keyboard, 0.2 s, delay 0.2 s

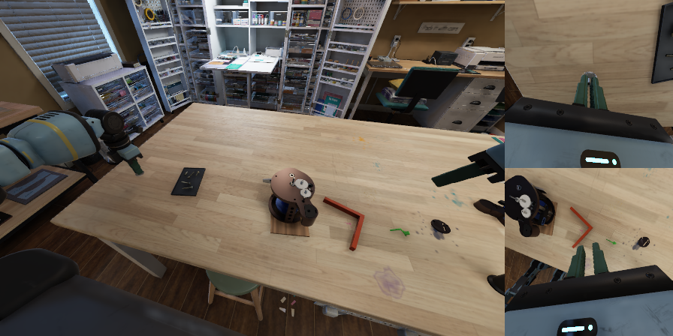R 386 248 227, -13 93 35, 94 0 35, 15. L -446 460 466, 0 100 0, 86 0 -51, 6. Base. Head 15 44. Camera 520, 0 69 72, 100 0 0

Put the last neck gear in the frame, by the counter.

L> d40 r9 s13 e6 x6
